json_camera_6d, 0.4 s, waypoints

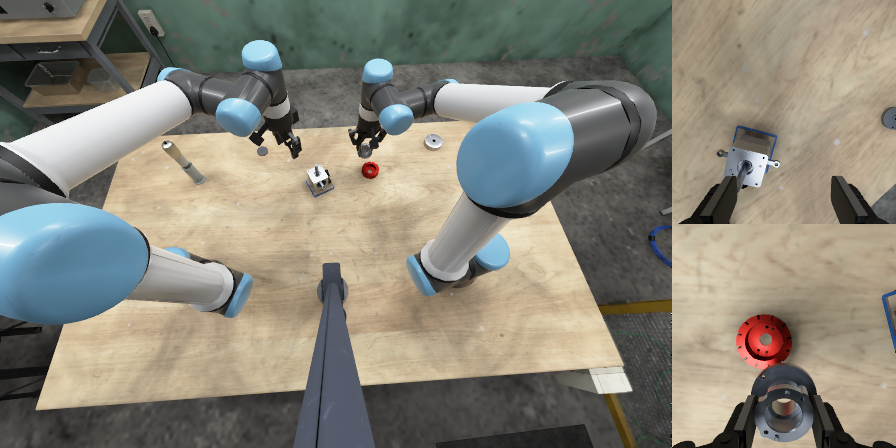R 109 -287 895, 0 39 92, -99 13 -5, 41. L -155 -244 771, 1 37 93, -68 -68 27, 70. Camera 839, 0 -38 -92
{"right": {"position": [0.109, -0.287, 0.895], "rotation": [0.137, 0.914, -0.383, -0.991, 0.126, -0.051], "gripper": 0.041}, "left": {"position": [-0.155, -0.244, 0.771], "rotation": [-0.729, 0.637, -0.251, -0.685, -0.675, 0.275], "gripper": 0.070}}

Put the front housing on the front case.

{"right": {"position": [0.038, -0.264, 0.855], "rotation": [0.272, 0.886, -0.377, -0.962, 0.250, -0.105], "gripper": 0.032}, "left": {"position": [-0.227, -0.263, 0.735], "rotation": [-0.581, 0.754, -0.307, -0.814, -0.540, 0.214], "gripper": 0.071}}
